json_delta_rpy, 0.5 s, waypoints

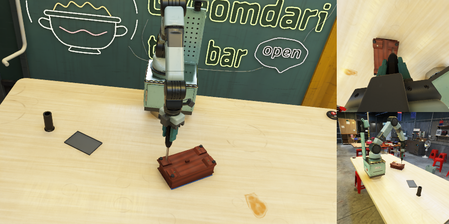R 449 7 976, 0 0 -100, -67 -74 0, 29. Camera 1511 -35 1917, -79 2 -61, -4 99 9

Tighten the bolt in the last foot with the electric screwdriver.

{"arm": {"position": {"x": -0.8, "y": -0.8, "z": -4.5}, "rotation": {"roll": -0.5, "pitch": 0.3, "yaw": 0.0}, "grip": 0.00}}
